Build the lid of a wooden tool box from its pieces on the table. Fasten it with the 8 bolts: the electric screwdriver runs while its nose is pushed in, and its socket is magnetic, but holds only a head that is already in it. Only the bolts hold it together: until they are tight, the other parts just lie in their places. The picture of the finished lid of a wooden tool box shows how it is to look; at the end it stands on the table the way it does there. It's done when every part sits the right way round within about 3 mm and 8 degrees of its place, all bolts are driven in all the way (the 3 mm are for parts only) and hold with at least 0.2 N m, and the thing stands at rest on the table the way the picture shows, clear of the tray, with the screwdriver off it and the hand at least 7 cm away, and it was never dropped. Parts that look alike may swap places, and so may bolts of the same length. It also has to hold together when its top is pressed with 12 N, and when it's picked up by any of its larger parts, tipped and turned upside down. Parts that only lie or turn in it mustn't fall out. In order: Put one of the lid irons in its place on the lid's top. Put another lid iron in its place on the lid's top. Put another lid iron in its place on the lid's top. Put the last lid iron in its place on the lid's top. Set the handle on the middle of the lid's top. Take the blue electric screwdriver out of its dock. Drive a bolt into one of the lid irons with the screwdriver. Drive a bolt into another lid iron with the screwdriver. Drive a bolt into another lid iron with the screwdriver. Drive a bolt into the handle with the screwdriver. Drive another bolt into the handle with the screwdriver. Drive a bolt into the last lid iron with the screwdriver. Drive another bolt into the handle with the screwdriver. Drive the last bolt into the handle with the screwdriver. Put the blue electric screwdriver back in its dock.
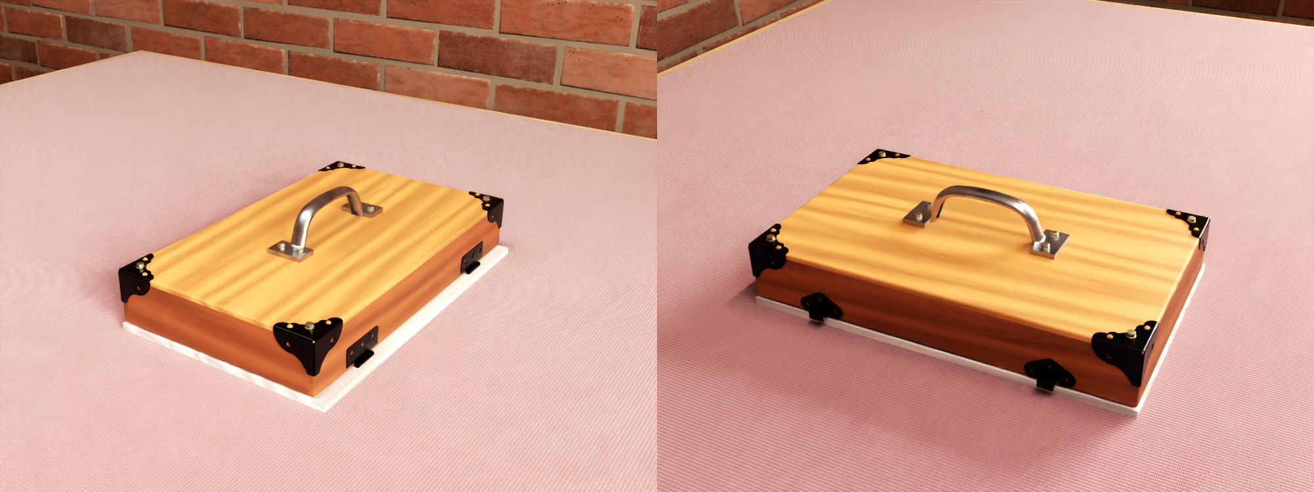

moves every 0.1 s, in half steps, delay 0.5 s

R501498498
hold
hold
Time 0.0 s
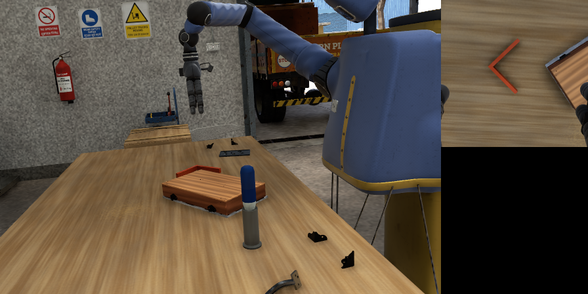C513 R470546630500600500513500401152t500408677i515590678m485590678e533454719

R504496499
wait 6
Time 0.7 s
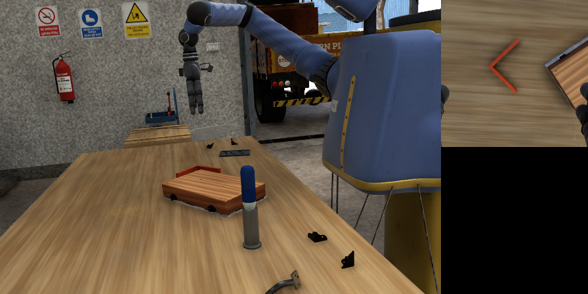C513 R470546630501600500513500401152t500408677i515590678m485590678e533455719

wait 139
R501498498
hold
hold
hold
Re496496507
hold
R503498497e494492508
hold
Re496492507
hold
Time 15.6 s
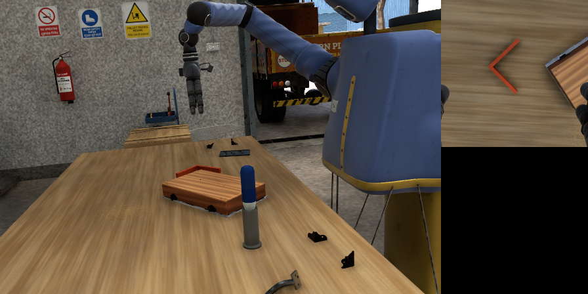C513 R470546630501600500513500401152t500408677i515590678m485590678e533455719

Re492488508
Re490488509
Re490484509
Re492490508
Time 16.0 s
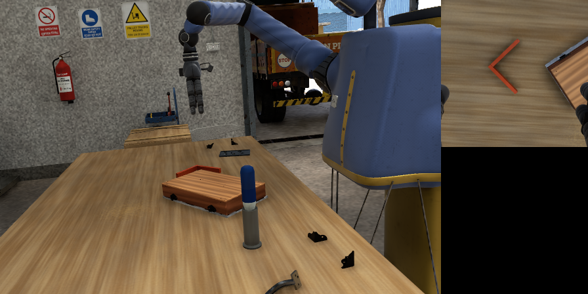C513 R470546630501600500512500401152t500408677i515590678m485590678e532452719

R501498498e492488508
Re492486508
Re492486508
Re492486508
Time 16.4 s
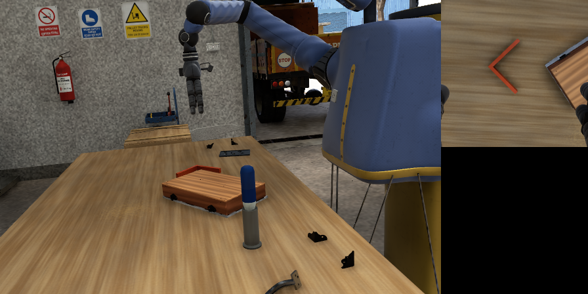C513 R470546630501600500513500401152t500408677i515590678m485590678e531449720

Re490484509
Re489482507
Re489482507
Re489482507
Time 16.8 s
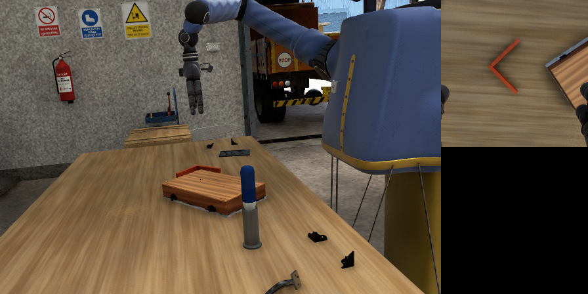C513 R470546630501600500512500401152t500408677i515590678m485590678e529445720

Re489482507
Re489482507
Re487480507
Re487480507
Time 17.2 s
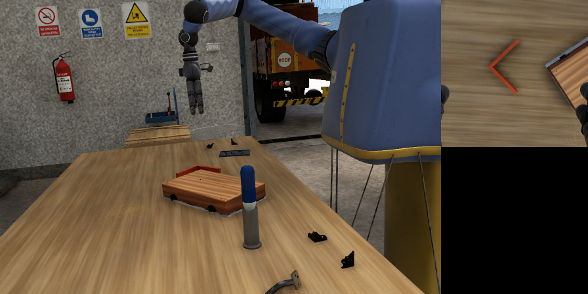C513 R470546630501600500513500401152t500408677i515590678m485590678e526440721

R504498499e487480505
Re487480505
Re487478505
Re487480505
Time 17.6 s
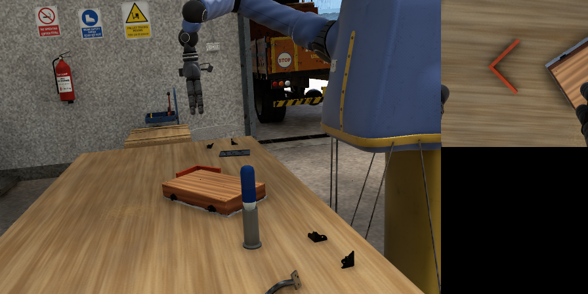C513 R470546630501600500513500401152t500408677i515590678m485590678e523435721

Re487480505
Re484480504
Re486478503
Re486480503
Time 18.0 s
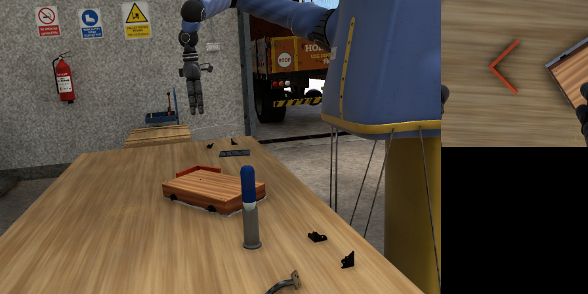C513 R471546630501600500513500401152t500408677i515590678m485590678e520429721

Re486480503
Re486482503
Re486482503
Re486482503
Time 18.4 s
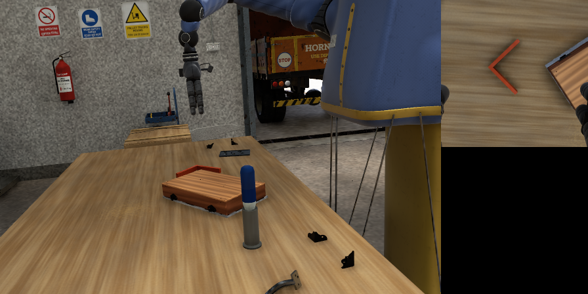C513 R471546630501600500513500401152t500408677i515590678m485590678e517424720

Re486482503
Re488484503
Re488484503
Re490484500
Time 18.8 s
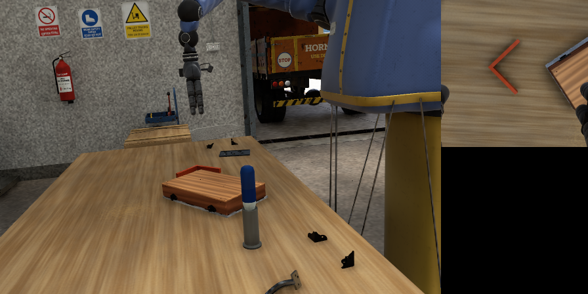C513 R470546631501600500513500401152t500408677i515590678m485590678e514418720

Re490486500
R501494498e492488502
Re492488502
hold
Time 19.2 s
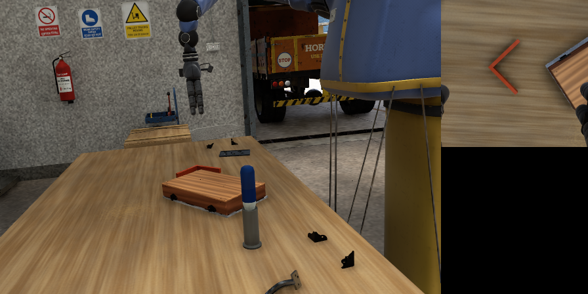C513 R471547631501600500512500401152t500408677i515590678m485590678e511414719

Re494490499
Re494488499
hold
Re494494501
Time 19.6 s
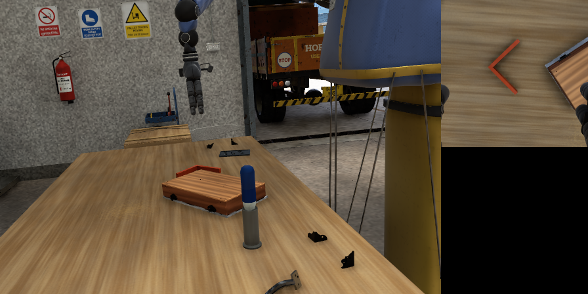C513 R470546630501600500513500401152t500408677i515590678m485590678e508409718

R504496499
Re494490501
hold
Re496492501
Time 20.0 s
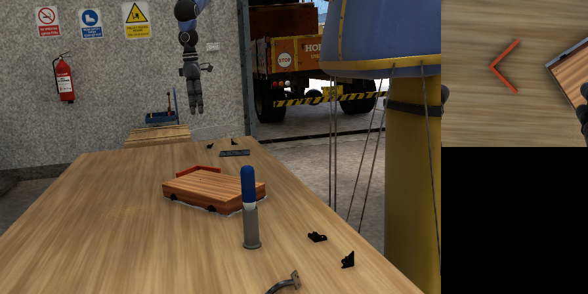C513 R470546630501600500513500401152t500408677i515590678m485590678e506406717

hold
hold
hold
hold
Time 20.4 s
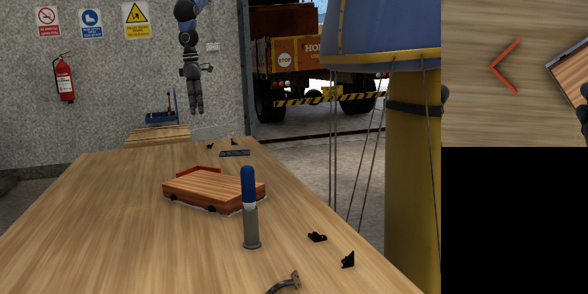C513 R471546631501600500513500401152t500408677i515590678m485590678e505404716

Re498496500
hold
hold
hold
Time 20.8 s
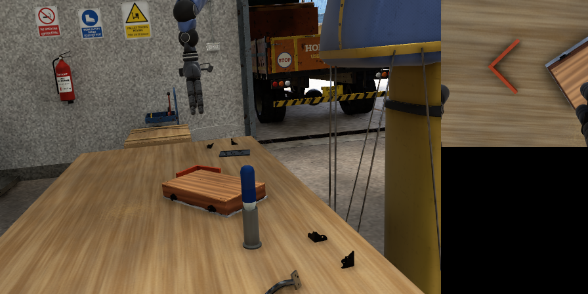C513 R471546630501600500513500401152t500408677i515590678m485590678e504403716

hold
hold
hold
hold
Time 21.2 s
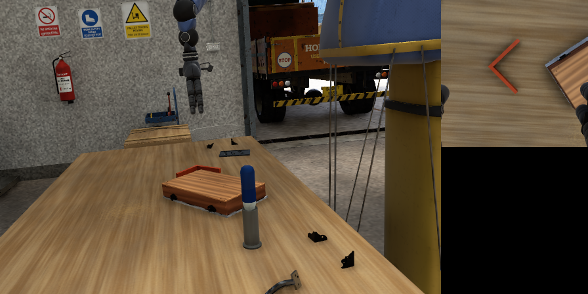C513 R470546631500600500513500401152t500408677i515590678m485590678e503402715

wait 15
Rt500501500i500499500m500499500
R505496503t500509500i500491500m500491500
R507498513t500512500i500488500m500488500e516520523
R514498532t500511500i500489500m500489500e534542550
R520500553t500509499i500490499m500490499e554560572
R530502577t500507500i500489500m500489500
R539508596t500506500i500489500m500489500
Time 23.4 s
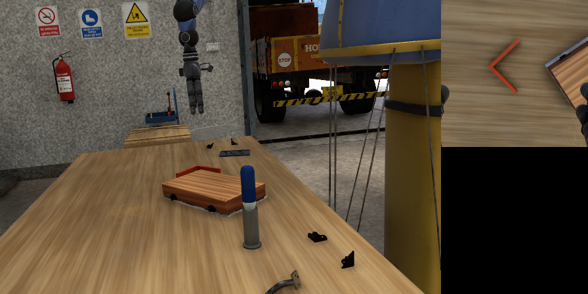C513 R471546631501600500513500401152t500408677i515590678m485590678e503402715

R541508606t500506500i500488500m500488500
R541508607t500507500i500489500m500489500
R540508610t500507500i500489500m500489500
R540510610t500508500i500488500m500488500
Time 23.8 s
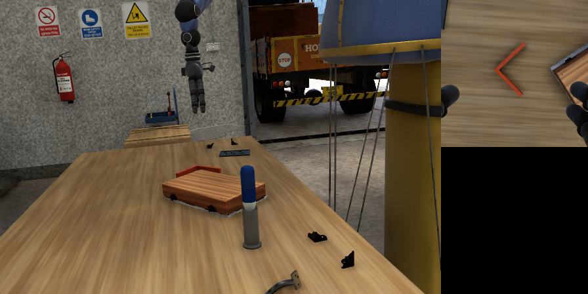C513 R473546637501600500513500401132t500422677i515576679m485576679e510409725

R540512610t500508500i500488500m500488500e614532560
R540512612t500509499i500488496m500488496
R540512610t500509500i500488490m500488490e618540549
R542512609t500509500i500488484m500488484
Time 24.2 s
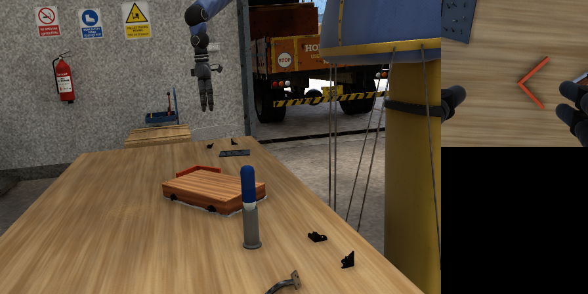C513 R481549660501600499513499401110t500430677i515562678m485562678e531416743

R540516610t500509500i500490486m500490486
R540518610t500511494i500496493m500496493
R540518610t500512489i500498496m500498496
R539520608t500512485
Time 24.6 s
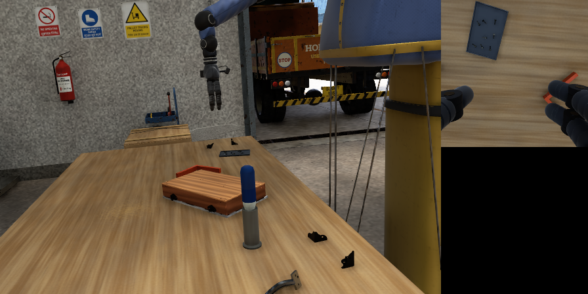C513 R489552685500600499513499401086t500439677i515548678m485548678e557423757

R541524607t500511491i500498498m500498498
R539526606t500510500i500494498m500494498e579532504
R538532602t500512501i500489496m500489496
R536538601t500513498i500488496m500488496e555524500
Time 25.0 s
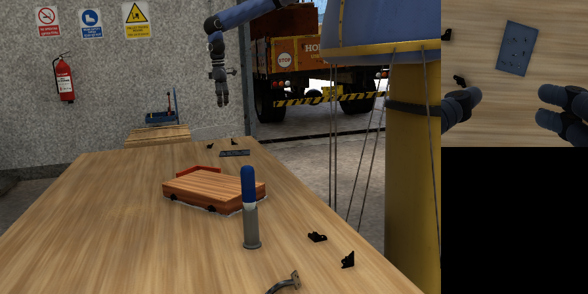C513 R497556709501600499513499401061t500451676i515534662m485534662e582433765

R531538587t500508494i500493498m500493498e537506500
R524536568t500491495i500509503m500509503e516486500
R519528545e500476502
R510518526t500490499
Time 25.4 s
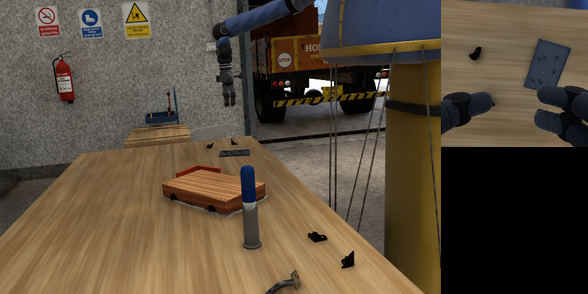C513 R505561733501600499513499401044t500466663i515532659m485532659e602440767

R507510511502500501500
Re496492501
hold
hold
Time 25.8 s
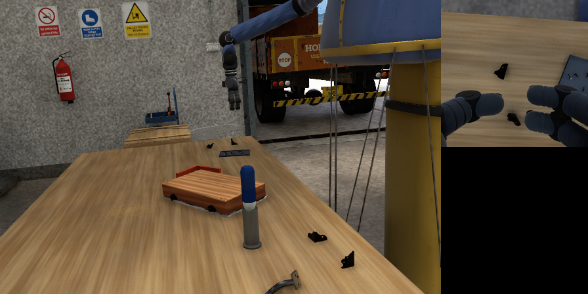C513 R512570752501600499513499401026t500475660i515523657m485523657e610442767

R501496498
hold
hold
hold
